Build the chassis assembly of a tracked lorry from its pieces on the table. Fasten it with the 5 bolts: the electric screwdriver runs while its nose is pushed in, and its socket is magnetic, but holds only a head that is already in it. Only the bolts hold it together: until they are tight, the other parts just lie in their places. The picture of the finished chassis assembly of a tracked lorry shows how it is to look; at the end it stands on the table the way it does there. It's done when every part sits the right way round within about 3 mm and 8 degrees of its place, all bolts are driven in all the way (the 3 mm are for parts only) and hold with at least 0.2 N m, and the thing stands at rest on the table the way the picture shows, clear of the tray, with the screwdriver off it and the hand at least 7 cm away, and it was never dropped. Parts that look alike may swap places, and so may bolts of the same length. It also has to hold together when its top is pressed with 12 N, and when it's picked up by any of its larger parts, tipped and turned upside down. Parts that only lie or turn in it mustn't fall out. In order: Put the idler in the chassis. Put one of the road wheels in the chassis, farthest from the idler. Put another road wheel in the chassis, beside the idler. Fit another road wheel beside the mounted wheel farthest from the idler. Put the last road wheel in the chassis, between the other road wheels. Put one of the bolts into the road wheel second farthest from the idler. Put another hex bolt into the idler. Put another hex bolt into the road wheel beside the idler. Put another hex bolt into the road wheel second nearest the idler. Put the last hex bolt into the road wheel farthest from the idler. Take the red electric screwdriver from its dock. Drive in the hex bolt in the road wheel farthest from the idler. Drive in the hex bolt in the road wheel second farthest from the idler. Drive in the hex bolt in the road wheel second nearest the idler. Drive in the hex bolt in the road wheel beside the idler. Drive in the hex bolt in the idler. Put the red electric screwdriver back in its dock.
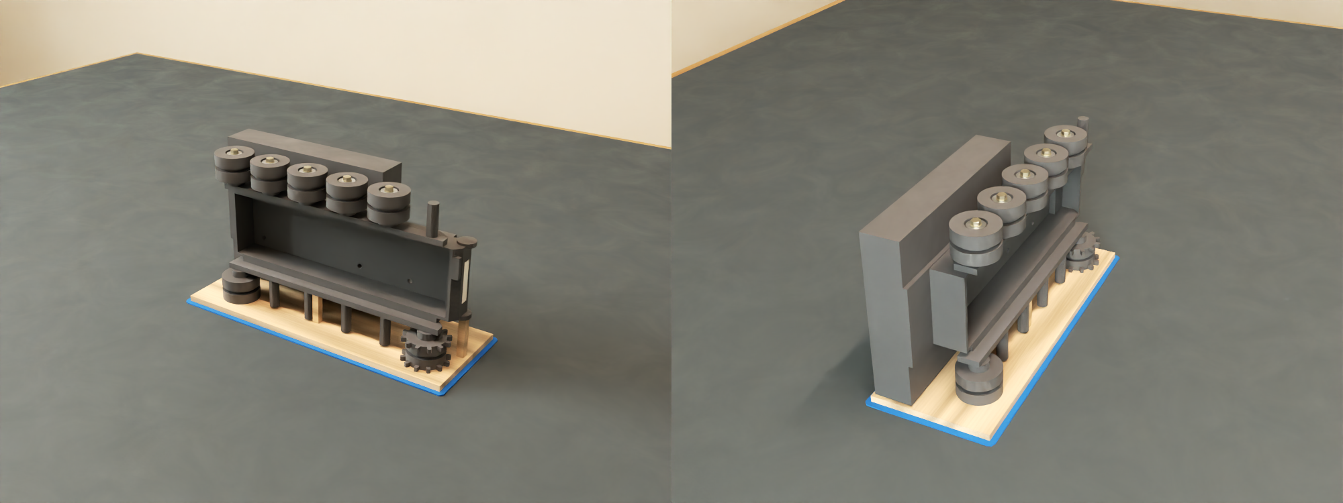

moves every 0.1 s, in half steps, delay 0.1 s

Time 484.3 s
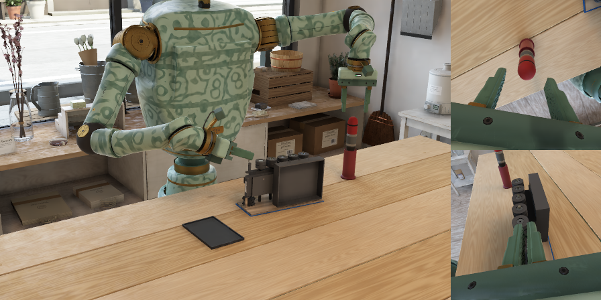C519 R523631620585536538543493410006e413625631 L603615678500600501401500511056e613553749

R528506523510504493500
R515508513
R508504506
hold
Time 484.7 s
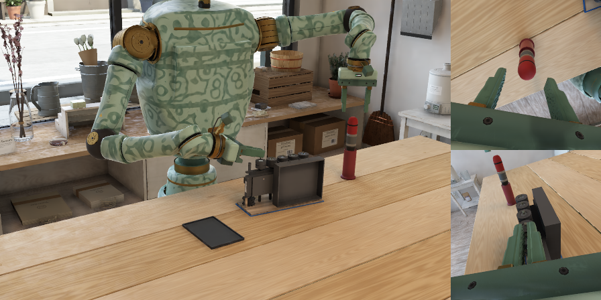C519 R530631625588527539540499409006e418629636 L603615678500600501401500511056e613553749

hold
hold
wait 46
R499502501
R496506504
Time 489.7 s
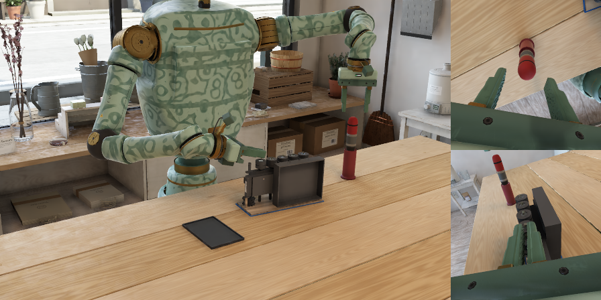C519 R531632626588527539540499409006e418629636 L603615678500600501401500511056e613553749

R496508504
R497506500
R500506500
R500506500
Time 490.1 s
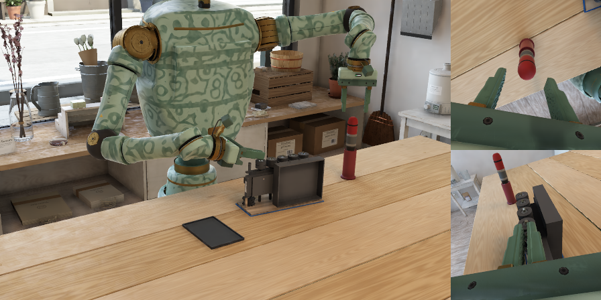C519 R530633626588526539540499409006e418630637 L603615678500600501401500511056e613553749

hold
hold
R499500501
R499502501
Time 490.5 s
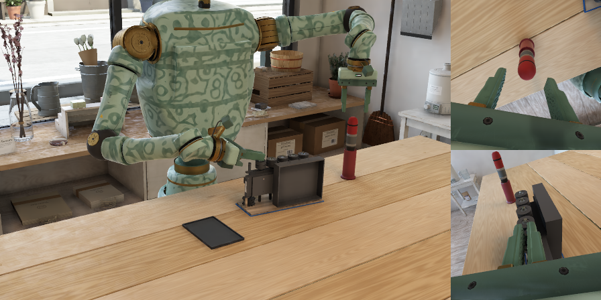C519 R530634626588527539540499409006e418630637 L603615678500600501401500511056e613553749

R499504501
hold
R496504501
hold
R497504500
hold
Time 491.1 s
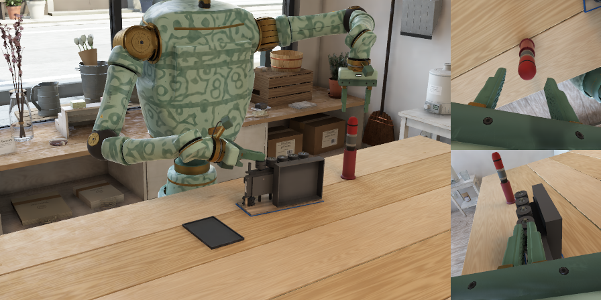C519 R530634626589526538540499408006e418630637 L603615678500600501401500511056e613553749

R499504501
hold
hold
R499502501
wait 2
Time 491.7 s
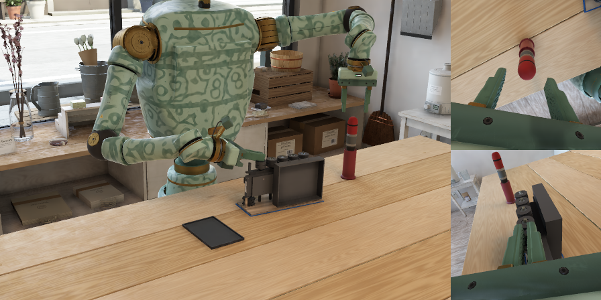C519 R530634626588527538540499408006e418630637 L603615678500600501401500511056e613553749

hold
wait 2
Re464440435
hold
hold
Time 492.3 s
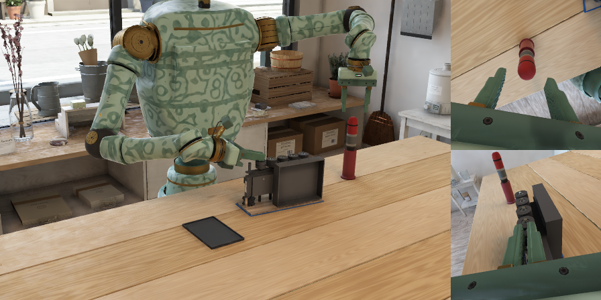C519 R530634626588526539541498409006e415625631 L603615678500600501401500511056e613553749

hold
hold
hold
hold
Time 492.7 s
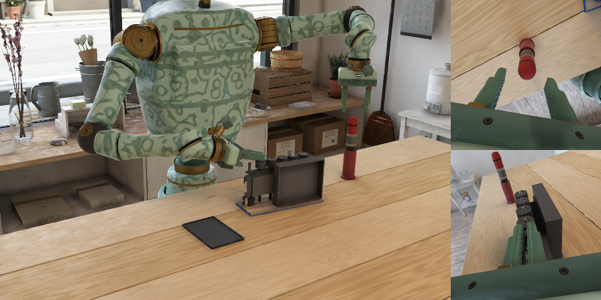C519 R530634626588527538540499408006e413623629 L603615678500600501401500511056e613553749

hold
hold
hold
hold
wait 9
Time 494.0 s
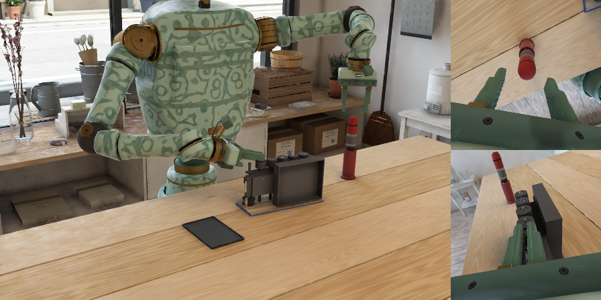C519 R530634626588526538540499408006e413623629 L603615678500600501401500511056e613553749

hold
hold
hold
hold
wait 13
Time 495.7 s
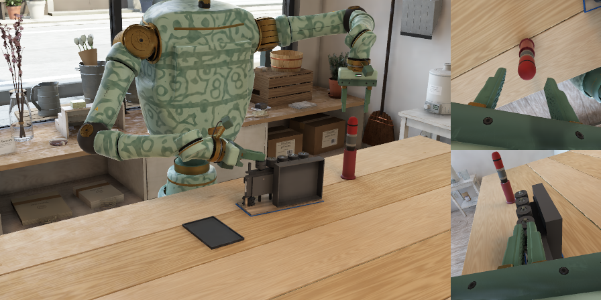C519 R530634626588527538540499408006e413623629 L603615678500600501401500511056e613553749

hold
hold
hold
hold
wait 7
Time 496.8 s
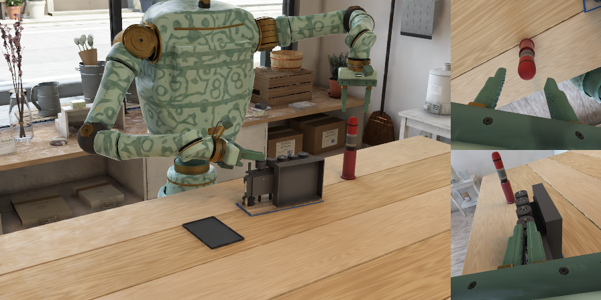C519 R530634626588527538540499408006e413623629 L603615678500600501401500511056e613553749

hold
hold
hold
hold
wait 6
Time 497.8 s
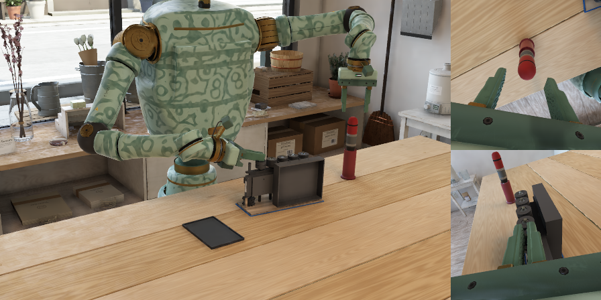C519 R530634626588526538540499408006e413623629 L603615678500600501401500511056e613553749

hold
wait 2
R497502500500500500508
hold
R499502501
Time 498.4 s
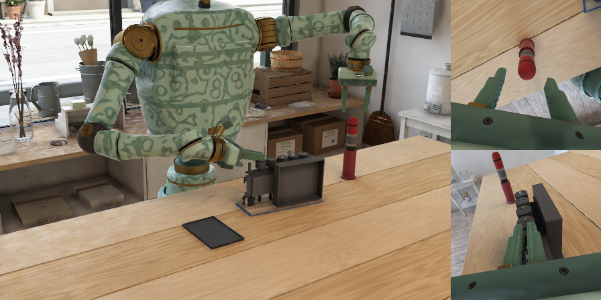C519 R530634626589526538540499408006e413623629 L603615678500600501401500511056e613553749

hold
R499502501500500503514
R499502501500498503503
hold
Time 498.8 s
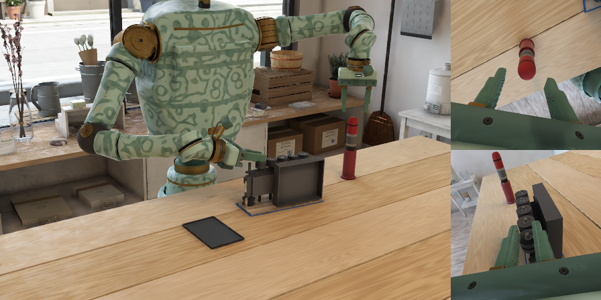C519 R530634626588527538540499408020e413623629 L603615678500600501401500511056e613553749

R500500500500500500500
R500500500500500500505
hold
hold
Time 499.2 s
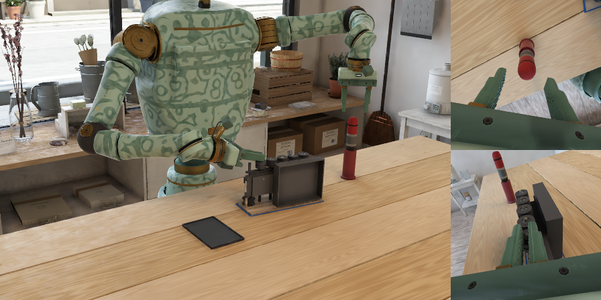C519 R530634626588527539541499409014e413623629 L603615678500600501401500511056e613553749

hold
hold
L499508501
R497498500 L497518503
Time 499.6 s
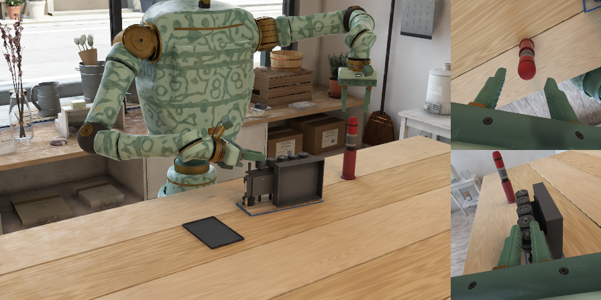C519 R530634626588527539541499409014e413623629 L603615678500600501401500511056e613553749

R497494500 L497534503
R497492500 L497550503
R494488497 L499560501
R492482494499500501500 L500564503
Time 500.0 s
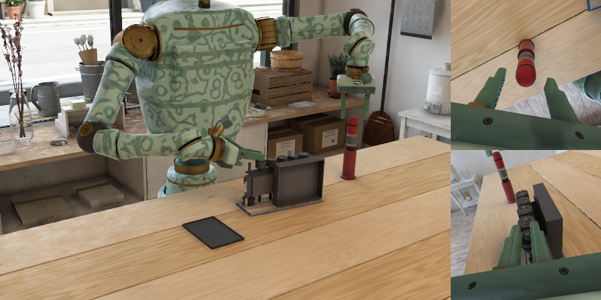C519 R530633626588527539541499409014e413622628 L603624678500600501401500511056e614558748

R480478488499500504500 L500562503
R468474481496500507500 L500554503
R452470474494500511500 L499540501
R437472467493500515500 L500524500
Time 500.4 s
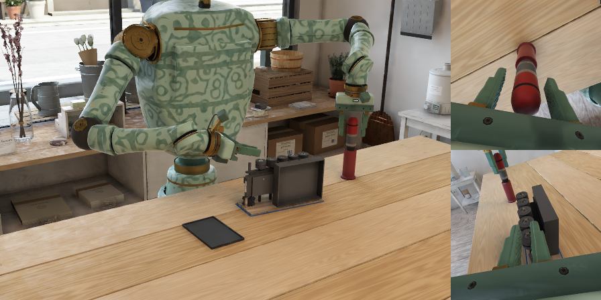C519 R526629623587530538541499409014e409618625 L603636678500600501401500511056e614562747

R425478461493500518500 L500510500
R418482457493500521500 L500502500500500500460
R410490451490500524500 L499500501500500500460
R404494448490498524500 L499500501500500500460
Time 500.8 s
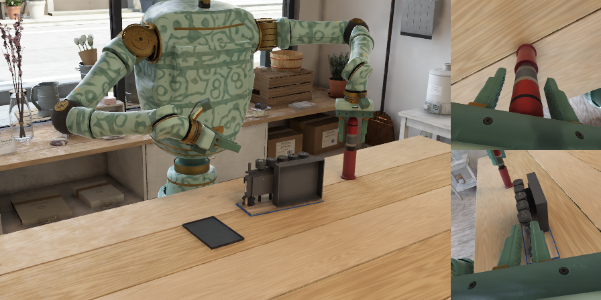C519 R508624613581546535540499408014e394600621 L603639678500600501401500511038e614564747

R403496447490498524500 L500500500499500499469
R404496448490500524500
R410498451490500521500
R417498455493498518500
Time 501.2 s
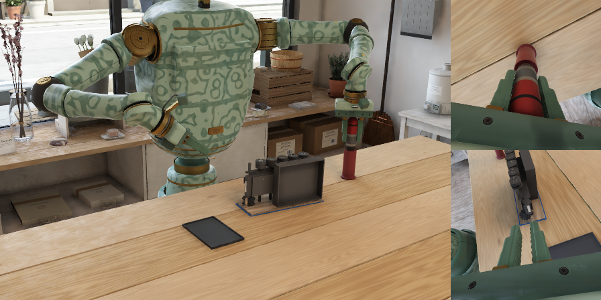C519 R489623603573561531540499408014e386589622 L603639678501600501401500511032e614564747

R427498462496498516500
R438498468494500511500
R455500477496500507500
R470500487
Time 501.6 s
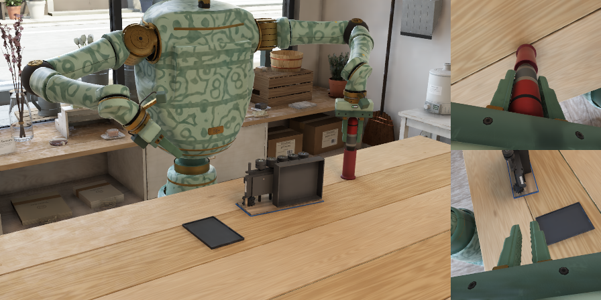C519 R473622595566570528541499409014e380579624 L603639678500600501401500511032e614564747

R485500493
R494500497
hold
hold
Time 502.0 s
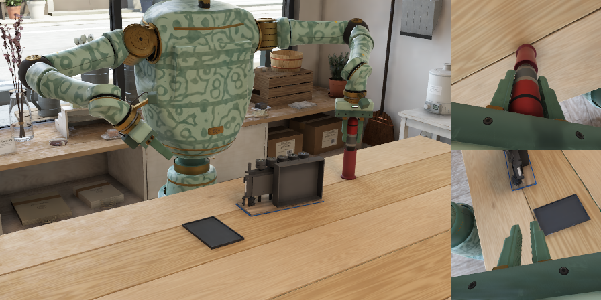C519 R469622593565571528541499409014e379577625 L603639678501600501401500511032e614564747

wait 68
L500492500
L500480500
L500458500
L500436500
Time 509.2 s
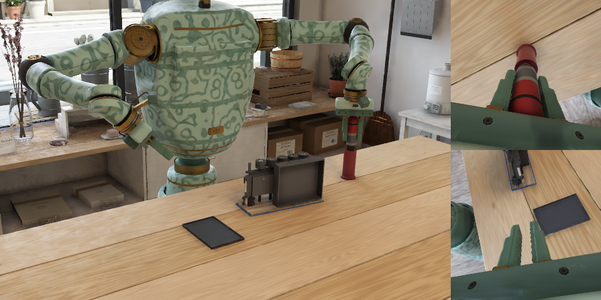C519 R469622593565571528541499409014e379577625 L603638678501600500401501511032e614563747

L500418500
L499406499
L492406494e494456497
Re501506499 L480412488
